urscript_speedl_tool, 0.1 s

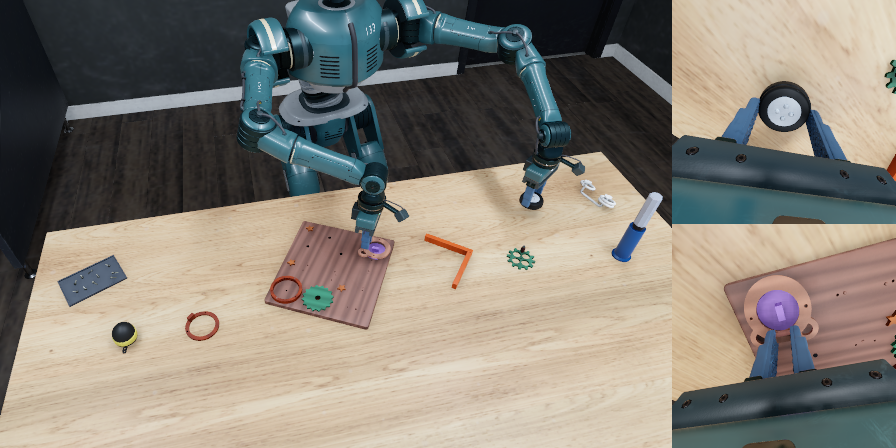R 74 1004 917, -6 100 -6, -29 -7 -95, 17. L 544 979 1063, 0 100 0, -69 0 -72, 59. Base. Camera 1044, 0 72 70, 100 1 0

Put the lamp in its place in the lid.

speedl(in_tool([0.001, -0.001, 0.013, -0.04, -0.07, 0.03]), a=5) # right
rq_move(255) # right
speedl(in_tool([0.000, 0.000, 0.000, 0.00, 0.00, 0.00]), a=5) # left
rq_move(141) # left
set_base([0.000, 0.000, 0.00])
